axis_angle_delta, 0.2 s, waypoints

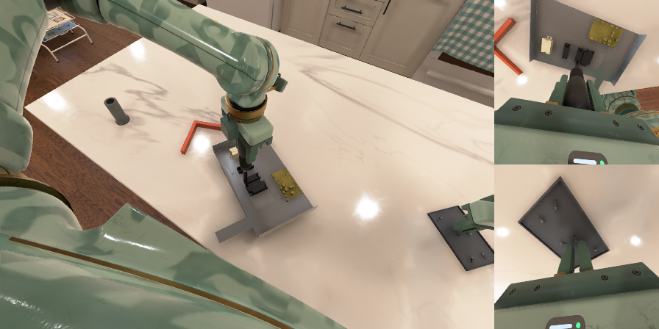R 536 -369 27, 8 2 -100, -30 95 0, 9. L 383 173 191, 0 1 -100, -52 -86 -1, 34. Base. Head 28 58. Camera 127 32 599, 47 25 -85, 47 -88 0

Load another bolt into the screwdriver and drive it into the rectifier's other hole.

right position: 0.0 0.0 0.0; gripper: 1.0
left position: 0.0 0.0 -0.1; gripper: 2.5
base: 0.0 0.0 0.0
head: -0.1 0.0
